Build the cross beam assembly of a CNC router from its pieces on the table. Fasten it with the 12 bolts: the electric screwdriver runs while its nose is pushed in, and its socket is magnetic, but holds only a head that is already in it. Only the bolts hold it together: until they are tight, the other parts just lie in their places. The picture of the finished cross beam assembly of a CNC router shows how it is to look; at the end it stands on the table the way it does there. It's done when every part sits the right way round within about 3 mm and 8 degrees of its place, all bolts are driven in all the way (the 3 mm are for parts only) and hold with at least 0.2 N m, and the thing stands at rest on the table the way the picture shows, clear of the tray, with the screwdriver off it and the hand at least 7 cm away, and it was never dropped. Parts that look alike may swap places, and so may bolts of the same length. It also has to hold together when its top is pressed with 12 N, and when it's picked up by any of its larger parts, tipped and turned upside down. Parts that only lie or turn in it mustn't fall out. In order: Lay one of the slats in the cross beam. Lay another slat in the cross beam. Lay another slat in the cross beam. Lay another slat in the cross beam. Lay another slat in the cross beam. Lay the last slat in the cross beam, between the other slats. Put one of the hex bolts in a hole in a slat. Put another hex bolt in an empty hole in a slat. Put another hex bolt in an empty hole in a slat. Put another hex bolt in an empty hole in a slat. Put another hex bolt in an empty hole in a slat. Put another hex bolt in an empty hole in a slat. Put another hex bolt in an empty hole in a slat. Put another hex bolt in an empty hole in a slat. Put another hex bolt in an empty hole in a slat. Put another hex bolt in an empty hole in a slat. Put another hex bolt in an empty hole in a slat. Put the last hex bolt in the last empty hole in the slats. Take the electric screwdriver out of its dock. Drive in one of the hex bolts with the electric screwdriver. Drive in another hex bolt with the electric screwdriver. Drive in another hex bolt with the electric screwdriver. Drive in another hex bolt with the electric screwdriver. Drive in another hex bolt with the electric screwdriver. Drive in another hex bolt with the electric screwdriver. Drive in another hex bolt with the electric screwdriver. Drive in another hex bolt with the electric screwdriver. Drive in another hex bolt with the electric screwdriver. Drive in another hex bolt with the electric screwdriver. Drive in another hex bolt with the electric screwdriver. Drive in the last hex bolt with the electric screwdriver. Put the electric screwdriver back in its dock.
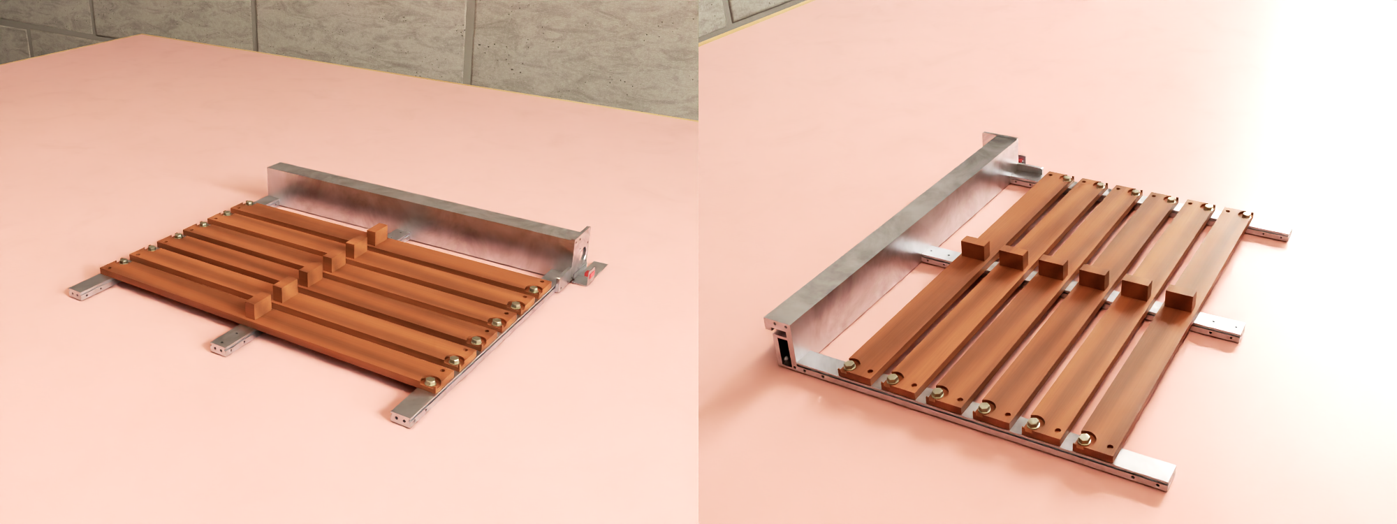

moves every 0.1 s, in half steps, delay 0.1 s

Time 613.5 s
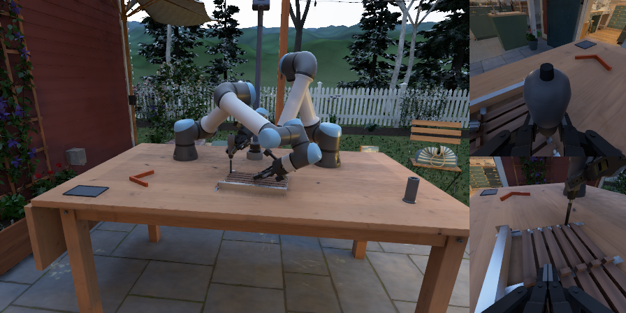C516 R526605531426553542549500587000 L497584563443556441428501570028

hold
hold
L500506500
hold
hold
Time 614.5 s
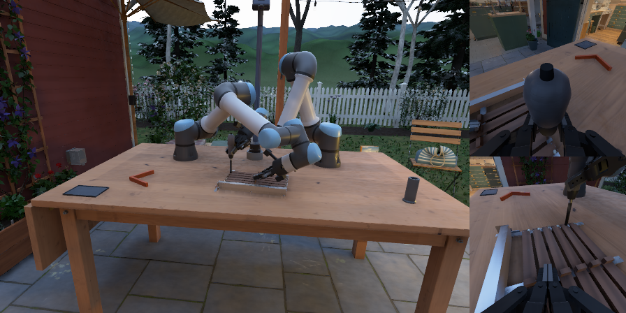C516 R526605531426553542549500587000 L497583563443556440428501570028

L500490500
L500488500
L502484498502500502500
L505484493503500504500
L508488488501500508500
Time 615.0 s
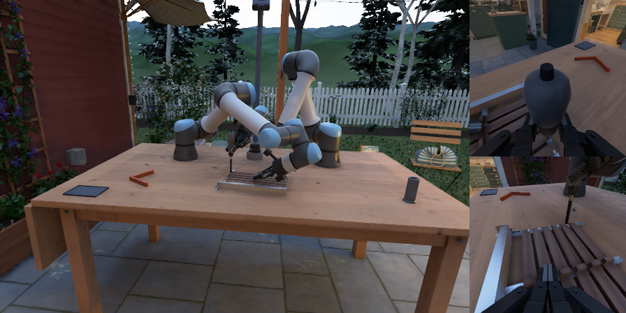C516 R526605531426553542549500587000 L497581562442557441428499570028

L511492484505500513500
L516496477505500515500
L517498472503500518500
L516498475503500518500
L514498477503500516500
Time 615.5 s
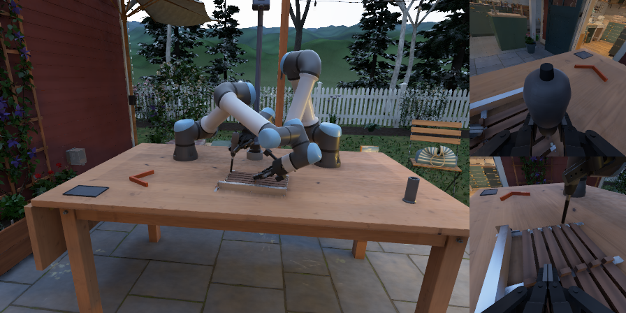C516 R526605531426553542549500587000 L501579556435550443429486569028

L511498484502500510500
L506498489499500506500
L503498495
L502498498500500502500
hold
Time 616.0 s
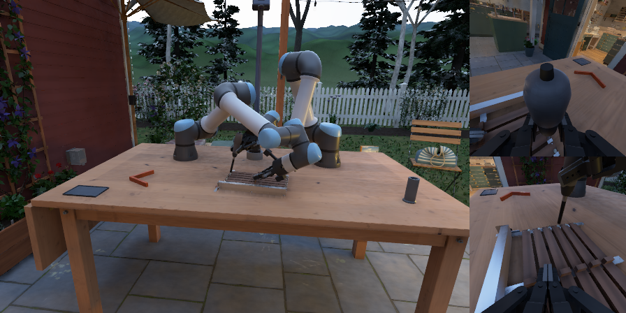C516 R526605531426553542549500587000 L503579554432547444430482569028

hold
hold
hold
hold
hold
